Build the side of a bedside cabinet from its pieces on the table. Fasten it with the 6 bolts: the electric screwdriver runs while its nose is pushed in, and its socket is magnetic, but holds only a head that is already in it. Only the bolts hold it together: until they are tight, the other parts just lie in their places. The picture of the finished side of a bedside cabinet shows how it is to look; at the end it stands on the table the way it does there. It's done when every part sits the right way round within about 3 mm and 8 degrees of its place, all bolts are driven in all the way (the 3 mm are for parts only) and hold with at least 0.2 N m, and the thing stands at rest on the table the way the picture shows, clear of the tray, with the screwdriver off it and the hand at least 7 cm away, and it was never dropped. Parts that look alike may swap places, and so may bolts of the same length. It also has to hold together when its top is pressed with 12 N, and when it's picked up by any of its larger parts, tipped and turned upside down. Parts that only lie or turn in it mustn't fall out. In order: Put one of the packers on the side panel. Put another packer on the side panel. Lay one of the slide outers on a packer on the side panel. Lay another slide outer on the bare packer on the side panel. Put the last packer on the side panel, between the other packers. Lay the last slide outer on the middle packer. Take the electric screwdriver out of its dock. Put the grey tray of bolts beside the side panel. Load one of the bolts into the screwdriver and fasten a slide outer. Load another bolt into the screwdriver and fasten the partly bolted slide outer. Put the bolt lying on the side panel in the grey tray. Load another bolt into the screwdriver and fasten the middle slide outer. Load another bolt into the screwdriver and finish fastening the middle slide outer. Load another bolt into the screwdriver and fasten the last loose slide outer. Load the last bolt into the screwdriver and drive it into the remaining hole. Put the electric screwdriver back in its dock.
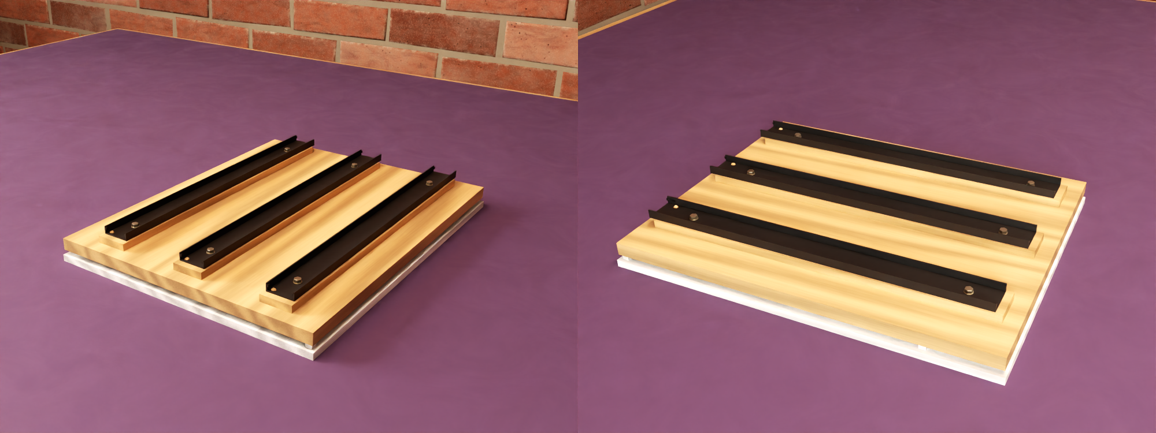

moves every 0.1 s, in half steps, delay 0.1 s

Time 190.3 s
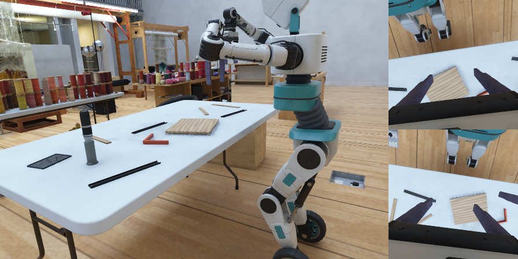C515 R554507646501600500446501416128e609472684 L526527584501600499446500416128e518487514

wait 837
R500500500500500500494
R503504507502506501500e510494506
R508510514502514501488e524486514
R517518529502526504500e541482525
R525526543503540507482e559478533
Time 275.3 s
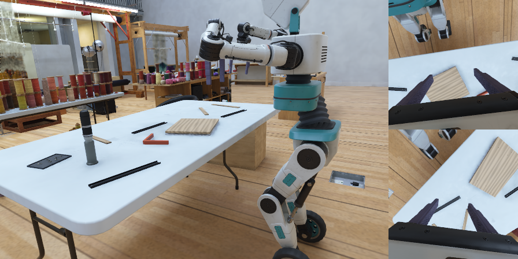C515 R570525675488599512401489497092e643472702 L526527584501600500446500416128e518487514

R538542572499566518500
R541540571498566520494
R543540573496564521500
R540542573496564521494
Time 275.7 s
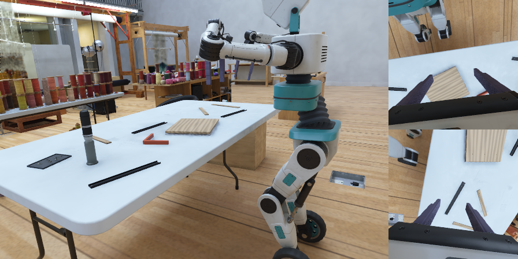C515 R579534692482597518414476545080e660480706 L526527584501600500446500416128e518487514

R540542573495564523500
R538540572494564525494
R539540570493562524500
R538540572492562525494
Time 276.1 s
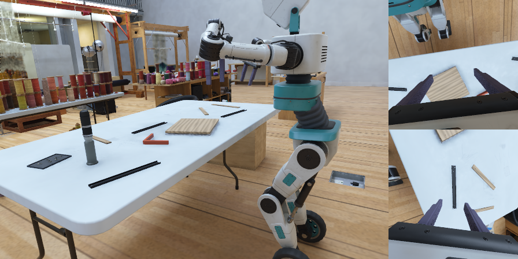C515 R588543708476594525452466581068e677489706 L526527584501600500446500416128e518487514

R538540572492562528500
R540540573491562530494
R540540573490560529500
R541540571489558530494
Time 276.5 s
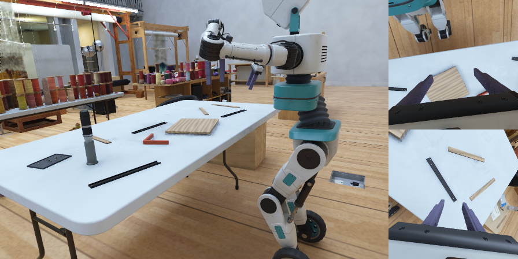C515 R596552724470590532502468595056e692496701 L526527584501600500446500416128e518487514

R541540571488558532500
R541538571487558534500e542520474
R537534567488552532500
R531532556488546528500
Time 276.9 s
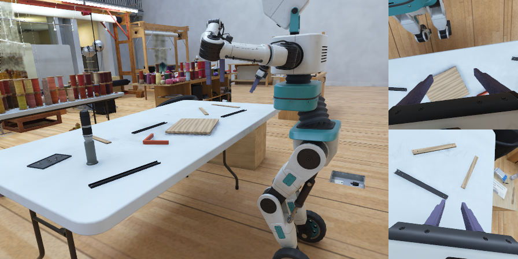C515 R606561740464585538550484585050e702500695 L526527584501600500446500416128e518488514

R524522542490534520500
R515514525494522513500
R509508512499512506500
R504504505
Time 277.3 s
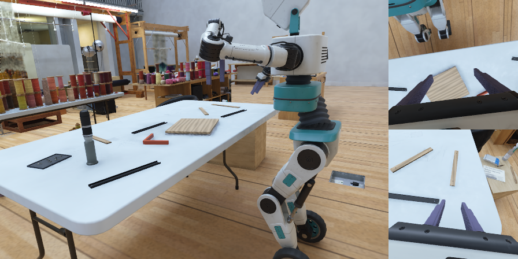C515 R611567750461582542573500569050e706502693 L526527584501600500446500416128e518488514

hold
R500500500500500500500
hold
B502500502
R487498499500498500500 L500500493500498500500 B511500513
